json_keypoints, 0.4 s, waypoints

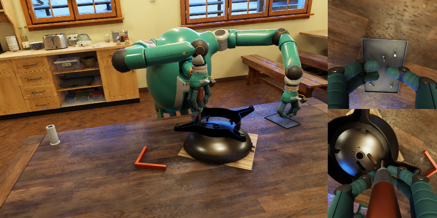R 481 -167 215, 0 0 -100, 21 -98 0, 18, tips 0 -19 146, 12 16 146, -12 17 146. L 498 338 35, -1 0 -100, -1 -100 0, 9, tips 0 14 130, 12 -13 131, -12 -13 131. Base. Camera 1248 -638 614, -85 34 -41, 41 91 -8
{"right": {"points": [481.0, -167.0, 334.9, 476.8, -147.9, 215.0, 484.9, -185.3, 214.8], "thumb": [0.0, -18.6, 145.7], "index": [11.5, 16.4, 146.1], "middle": [-11.5, 17.0, 146.4]}, "left": {"points": [499.1, 337.8, 154.9, 498.1, 323.3, 34.9, 498.3, 352.5, 34.9], "thumb": [0.0, 13.6, 129.6], "index": [11.5, -12.7, 130.7], "middle": [-11.5, -12.7, 130.6]}, "base": [0.0, 0.0, 0.000]}

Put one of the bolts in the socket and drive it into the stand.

{"right": {"points": [480.9, -167.4, 329.3, 478.0, -155.6, 209.4, 482.9, -178.0, 209.3], "thumb": [0.0, 0.2, 137.8], "index": [11.5, 3.5, 141.2], "middle": [-11.5, 0.9, 140.3]}, "left": {"points": [500.7, 335.9, 147.4, 499.7, 321.2, 27.4, 500.1, 350.6, 27.4], "thumb": [0.0, 13.5, 129.6], "index": [11.5, -12.6, 130.8], "middle": [-11.5, -12.6, 130.6]}, "base": [-0.2, 0.1, 0.000]}
